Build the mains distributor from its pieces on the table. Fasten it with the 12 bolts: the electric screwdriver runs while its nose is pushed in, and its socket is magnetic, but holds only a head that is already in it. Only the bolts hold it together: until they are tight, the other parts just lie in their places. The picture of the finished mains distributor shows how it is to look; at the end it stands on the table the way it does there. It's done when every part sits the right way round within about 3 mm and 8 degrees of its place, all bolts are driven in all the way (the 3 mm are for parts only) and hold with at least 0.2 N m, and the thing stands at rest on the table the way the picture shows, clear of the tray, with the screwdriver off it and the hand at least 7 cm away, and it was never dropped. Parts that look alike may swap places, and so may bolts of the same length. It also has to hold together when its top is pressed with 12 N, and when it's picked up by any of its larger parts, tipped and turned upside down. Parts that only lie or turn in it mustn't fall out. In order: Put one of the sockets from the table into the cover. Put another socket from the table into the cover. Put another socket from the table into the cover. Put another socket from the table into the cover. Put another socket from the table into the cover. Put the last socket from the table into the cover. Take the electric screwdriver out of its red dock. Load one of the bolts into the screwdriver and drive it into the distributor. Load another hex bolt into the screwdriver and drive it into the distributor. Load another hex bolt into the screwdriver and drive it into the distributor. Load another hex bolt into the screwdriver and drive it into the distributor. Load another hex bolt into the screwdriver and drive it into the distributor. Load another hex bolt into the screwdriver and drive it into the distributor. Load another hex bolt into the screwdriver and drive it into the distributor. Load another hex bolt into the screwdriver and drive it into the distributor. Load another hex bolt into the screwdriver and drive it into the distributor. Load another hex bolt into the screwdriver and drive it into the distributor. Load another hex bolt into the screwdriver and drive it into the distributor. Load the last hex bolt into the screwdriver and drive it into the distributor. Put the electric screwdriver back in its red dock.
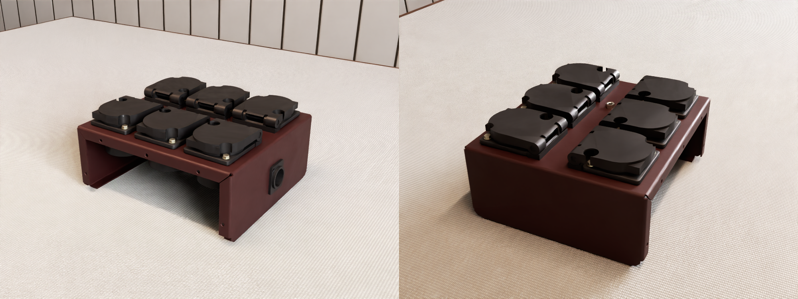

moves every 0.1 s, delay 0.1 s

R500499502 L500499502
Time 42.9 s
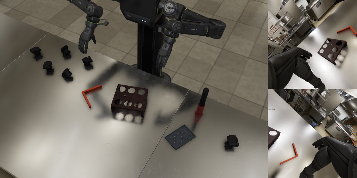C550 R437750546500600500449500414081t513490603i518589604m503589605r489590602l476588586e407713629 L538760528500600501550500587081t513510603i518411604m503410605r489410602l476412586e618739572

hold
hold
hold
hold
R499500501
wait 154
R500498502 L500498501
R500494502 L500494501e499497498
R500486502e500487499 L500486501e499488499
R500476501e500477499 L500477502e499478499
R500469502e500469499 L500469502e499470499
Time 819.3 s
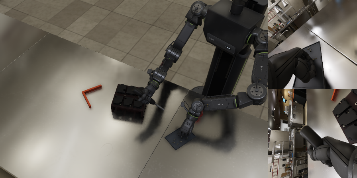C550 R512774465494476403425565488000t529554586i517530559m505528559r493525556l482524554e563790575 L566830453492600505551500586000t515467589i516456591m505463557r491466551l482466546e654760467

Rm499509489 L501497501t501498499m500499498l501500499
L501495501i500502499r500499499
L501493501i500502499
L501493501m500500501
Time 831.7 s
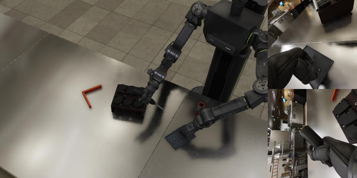C550 R512774465494476403425565488000t530553587i517530559m505529559r493525556l482524554e561790576 L572825451509598517597487521003t514472590i515449592m506464562r492466556l483467550e656746463

L500500501500525505500e496518506
Rr498512487 L501500501500525505500i500501500
L500500501500525505500
Rt498503498 L501501501500525505500
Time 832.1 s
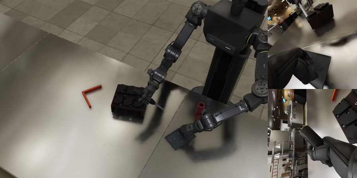C550 R512774465494476403425565488000t530553587i516530559m505529559r492525556l482524554e562790576 L572825450509599515599492492003t514472590i515449592m506464562r492466556l483467550e656751464

L500501502500525505500
Ri501508488r499512487 L500500501500524505500
Rt498503498 L500500502500523504500
Rt498504498 L501500501499520503500
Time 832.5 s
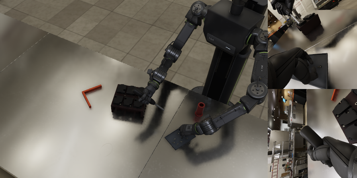C550 R512774465494476403425565488000t529553586i516530559m505529559r492525556l482524554e562790576 L572825450507599513594498465003t514472590i515449592m506464562r492466556l483467550e652756467

L501500501499515502500
L501499501499509502500
L501499502500505501500
Rt499504497i502507487
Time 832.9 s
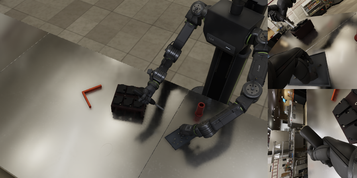C550 R512774465494476403425565488000t529554586i516530560m505529559r493525556l482524554e562790576 L572826450506599511586501450003t514472590i515449592m506464562r492466556l483467550e647758469

hold
hold
Rt499502499
Rt499501500
hold
Rl500511484
Rt499502499m499509489
hold
hold
Ri501508488
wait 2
Rm500509489
Lt500499500i500501500
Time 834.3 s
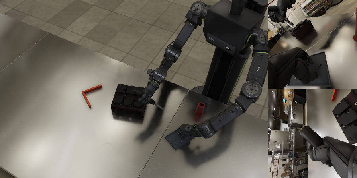C550 R512774465494476403425565488000t530553586i517530559m504529559r493525556l483524554e562790576 L572826450506599511586501449003t514472590i515449592m506464562r492466556l483467550e646759470

Rl499510484 L504500504t500498499i500502499r500500499l500500499
L506502507500502500500t500498499i500503499m500500498r500500497l500500498
L508504508t500498499
Rl499510485 L506505507500502500500m500500497r500500498l500500498
L504506505t500500501i500499501m500500502r500500502l500500502
